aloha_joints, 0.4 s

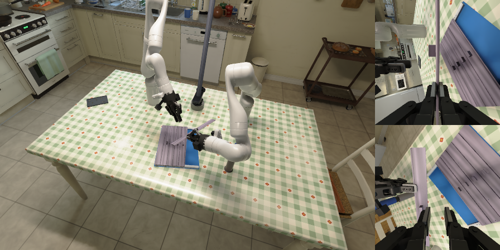R joints 82 12 58 129 -69 31 0, 385 -26 981, 29 50 -82, -41 -71 -58, 24. L joints 17 53 26 87 -64 100 -117, 464 72 938, -45 -76 -47, 26 39 -88, 3. Camera 1116 223 1705, -68 -18 -71, -29 96 4
[0.293, 0.920, 0.446, 1.512, -1.112, 1.746, -2.042, 0.04, 1.429, 0.212, 1.018, 2.256, -1.198, 0.537, 0.009, 0.28]

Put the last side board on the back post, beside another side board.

[0.368, 0.962, 0.427, 1.463, -1.208, 1.703, -2.137, 0.00, 1.426, 0.212, 1.017, 2.256, -1.201, 0.539, 0.013, 0.28]
